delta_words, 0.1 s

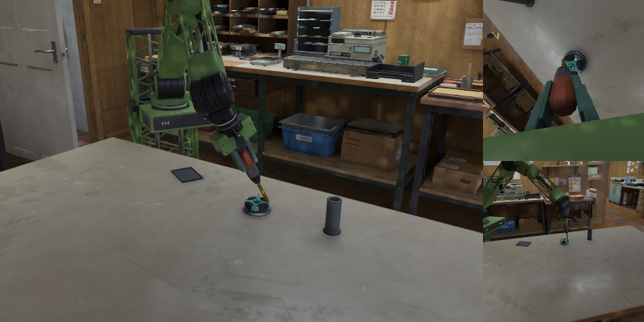R 23 442 1139, 39 89 25, -75 46 -47, 31. Base. Camera 599, 0 35 94, 100 0 0

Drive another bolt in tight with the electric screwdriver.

R right 0 tipaway 0 close 31 B500500500
